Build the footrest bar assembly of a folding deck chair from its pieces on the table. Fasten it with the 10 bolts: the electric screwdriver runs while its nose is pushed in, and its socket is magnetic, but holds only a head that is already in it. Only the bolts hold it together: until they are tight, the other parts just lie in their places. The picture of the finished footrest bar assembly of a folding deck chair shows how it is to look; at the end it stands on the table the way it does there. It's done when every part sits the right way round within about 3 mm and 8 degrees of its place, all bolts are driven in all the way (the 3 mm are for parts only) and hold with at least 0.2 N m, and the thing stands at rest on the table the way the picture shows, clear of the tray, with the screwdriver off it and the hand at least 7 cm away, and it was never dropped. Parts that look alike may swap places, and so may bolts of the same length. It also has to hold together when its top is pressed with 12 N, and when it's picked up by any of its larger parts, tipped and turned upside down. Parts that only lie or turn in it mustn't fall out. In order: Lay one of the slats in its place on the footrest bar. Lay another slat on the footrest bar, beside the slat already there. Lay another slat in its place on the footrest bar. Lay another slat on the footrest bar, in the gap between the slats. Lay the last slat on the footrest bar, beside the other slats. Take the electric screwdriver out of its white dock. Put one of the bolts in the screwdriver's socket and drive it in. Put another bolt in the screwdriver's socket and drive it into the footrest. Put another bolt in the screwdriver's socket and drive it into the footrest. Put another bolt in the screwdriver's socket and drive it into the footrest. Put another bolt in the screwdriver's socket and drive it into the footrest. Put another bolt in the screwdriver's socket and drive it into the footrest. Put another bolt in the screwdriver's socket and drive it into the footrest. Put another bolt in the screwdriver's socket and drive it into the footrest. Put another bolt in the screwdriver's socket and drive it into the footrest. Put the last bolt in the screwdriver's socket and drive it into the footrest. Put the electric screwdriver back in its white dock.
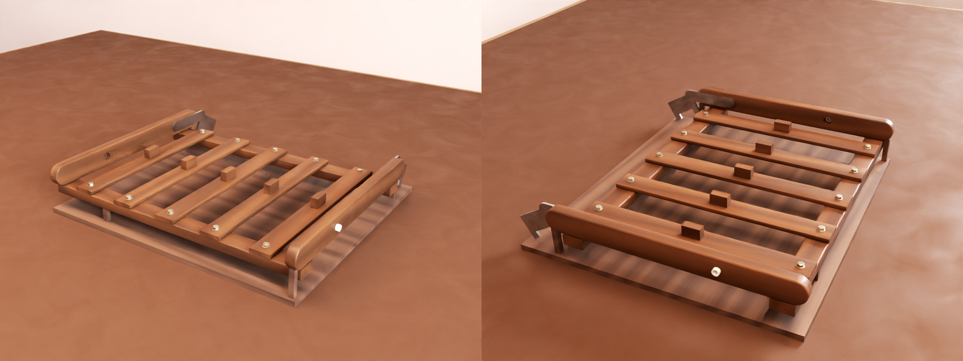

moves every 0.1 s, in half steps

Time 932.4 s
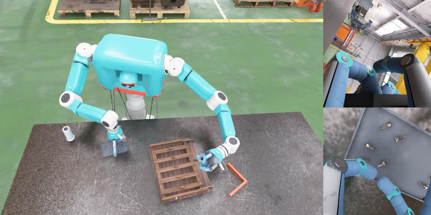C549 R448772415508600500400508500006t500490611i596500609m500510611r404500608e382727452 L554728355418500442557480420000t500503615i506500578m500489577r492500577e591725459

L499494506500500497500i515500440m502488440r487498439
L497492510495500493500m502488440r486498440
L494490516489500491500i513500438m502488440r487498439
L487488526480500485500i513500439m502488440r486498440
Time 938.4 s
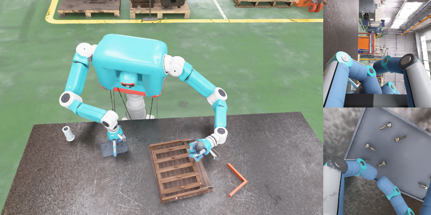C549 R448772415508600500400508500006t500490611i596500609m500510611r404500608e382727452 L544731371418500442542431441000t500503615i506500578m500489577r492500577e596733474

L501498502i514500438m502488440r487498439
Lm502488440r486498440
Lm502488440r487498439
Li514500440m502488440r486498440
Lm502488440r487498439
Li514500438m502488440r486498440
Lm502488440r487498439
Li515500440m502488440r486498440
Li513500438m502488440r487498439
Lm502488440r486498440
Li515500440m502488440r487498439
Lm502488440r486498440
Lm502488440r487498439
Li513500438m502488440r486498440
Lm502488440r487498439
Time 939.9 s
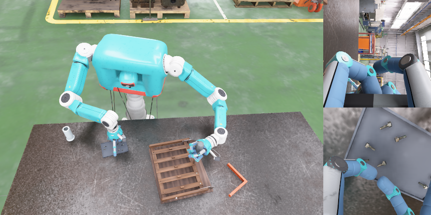C549 R448772415508600500400508500006t500490611i596500609m500510611r404500608e382727452 L544731371418500442542431441000t500503615i506500578m500489577r492500577e596733474

Li514500441m502488440r486498440
Li515500439m502488440r487498439
Lm502488440r486498440
Li514500438m502488440r487498439
Li514500440m502488440r486498440
Lm502488440r487498439
Li514500438m502488440r486498440
Lm502488440r487498439
Li515500440m502488440r486498440
Li513500438m502488440r487498439
Lm502488440r486498440
Li514500441m502488440r487498439
Li515500439m502488440r486498440
Lm502488440r487498439
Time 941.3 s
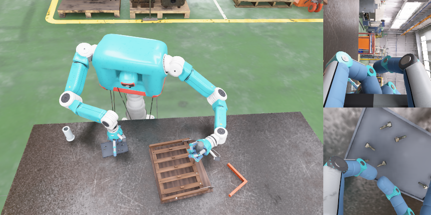C549 R448772415508600500400508500006t500490611i596500609m500510611r404500608e382727452 L544731371418500442542431441000t500503615i506500578m500489577r492500577e596733474

Li514500438m502488440r486498440
Li514500440m502488440r487498439
Lm502488440r486498440
Li514500438m502488440r487498439
Li515500439m502488440r486498440
Lm502488440r487498439
Li514500440m502488440r486498440
Lm502488440r487498439
L501500502m502488440r486498440
L501502502i514500438m502488440r487498439
Lm502488440r486498440
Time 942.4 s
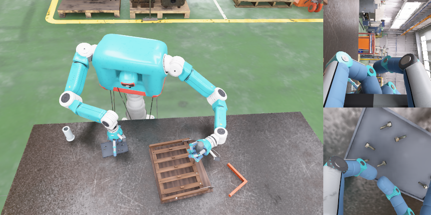C549 R448772415508600500400508500006t500490611i596500609m500510611r404500608e382727452 L544732371418500442542431441000t500503615i506500578m500489577r492500577e596734474

L502502503m502488440r487498439
L502504503i514500440m502488440r486498440
Lm502488440r487498439
Li514500438m502488440r486498440
L501504502m502488440r487498439
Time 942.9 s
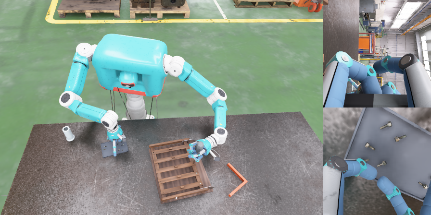C549 R448772415508600500400508500006t500490611i596500609m500510611r404500608e382727452 L544732371418500442542431441000t500503615i506500578m500489577r492500577e596734474

Li513500439m502488440r486498440
Lm502488440r487498439
Li516500440m502488440r486498440
L502504503m502488440r487498439
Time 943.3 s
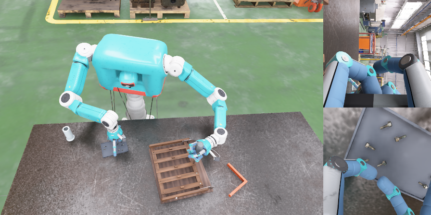C549 R448772415508600500400508500006t500490611i596500609m500510611r404500608e382727452 L543732371418501442542431441000t500503615i506500578m500489577r492500577e596734474

Li515500440m502488440r486498440
Lm502488440r487498439
L501504502i513500438m502488440r486498440
Lm502488440r487498439
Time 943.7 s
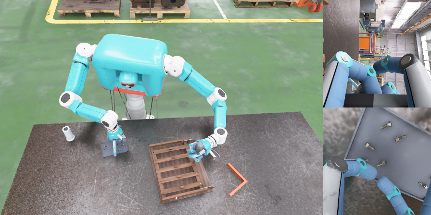C549 R448772415508600500400508500006t500490611i596500609m500510611r404500608e382727452 L543732371418501442542431441000t500503615i506500578m500489577r492500577e596734474

L502504503i514500441m502488440r486498440
L502504503i515500439m502488440r487498439
Lm502488440r486498440
Li514500440m502488440r487498439
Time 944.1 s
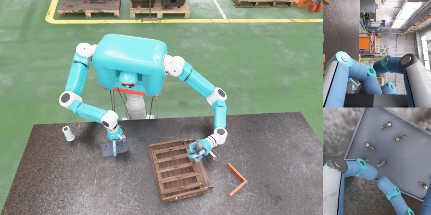C549 R448772415508600500400508500006t500490611i596500609m500510611r404500608e382727452 L543733372418501442542431441000t500503615i506500578m500489577r492500577e596734474

Lm502488440r486498440
L502506503i514500441m502488440r487498439
Li515500439m502488440r486498440
L503504500m502488440r487498439
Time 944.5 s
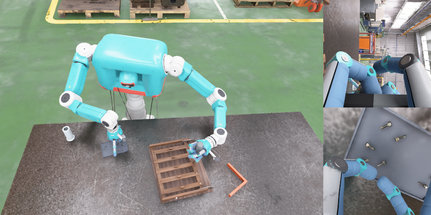C549 R448772415508600500400508500006t500490611i596500609m500510611r404500608e382727452 L543733372418501442542431441000t500503615i506500578m500489577r492500577e595734474

Lm502488440r486498440
L502504503i512500440m502488440r487498439
Li501500441m502488440r486498440
Li502500439m502488440r487498439
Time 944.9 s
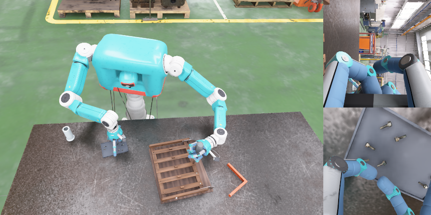C549 R448772415508600500400508500006t500490611i596500609m500510611r404500608e382727452 L543733372418501442542431441000t500503615i506500578m500489577r492500577e595734474

Li509500434m502488440r486498440
L501506502i510500434m502488440r487498439
Li510500435m502488440r486498440
L502504503i510500436m502488440r487498439
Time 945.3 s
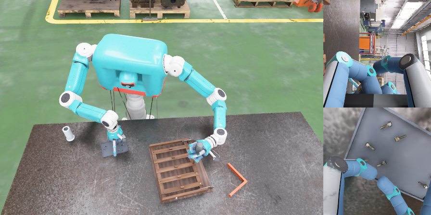C549 R448772415508600500400508500006t500490611i596500609m500510611r404500608e382727452 L543733371418501442542431441000t500503615i506500578m500489577r492500577e595734474

Li511500434m502488440r486498440
Li513500437m502488440r487498439
Li511500436m502488440r486498440
L503506500i513500439m502488440r487498439
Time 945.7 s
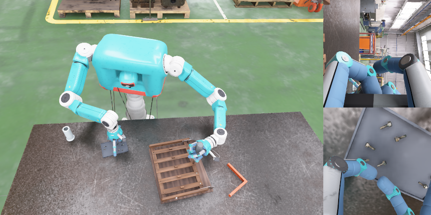C549 R448772415508600500400508500006t500490611i596500609m500510611r404500608e382727452 L543733372418501442542431441000t500503615i506500578m500489577r492500577e595734474

Li514500438m502488440r486498440
L502504503i513500439m502488440r487498439
L502504503i501500440m502488440r486498440
Li500500440m502488440r487498439
